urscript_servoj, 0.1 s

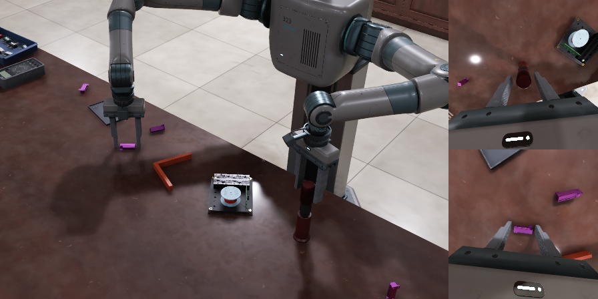R joints 102 46 -124 96 -84 64 6, 624 -333 17, 0 0 -100, -64 77 0, 65. L joints 112 54 -112 102 -79 83 32, 598 353 171, 1 0 -100, -23 -97 0, 61. Torso joints 619. Base. Camera 1709 943 1217, -63 -50 -60, -63 77 2
servoj([1.7804, 0.7988, -2.1656, 1.6683, -1.4584, 1.1182, 0.1052]) # right
rq_move(126) # right
servoj([1.9505, 0.9413, -1.9577, 1.7804, -1.3702, 1.4454, 0.5502]) # left
rq_move(133) # left
set_torso([0.619])
set_base([0.000, 0.000, 0.0000])

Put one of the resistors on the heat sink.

servoj([1.7743, 0.8028, -2.1640, 1.6676, -1.4591, 1.1091, 0.1008]) # right
rq_move(166) # right
servoj([1.9995, 0.9328, -1.9379, 1.7602, -1.3273, 1.5031, 0.5383]) # left
set_torso([0.621])
set_base([0.000, 0.000, 0.0003])
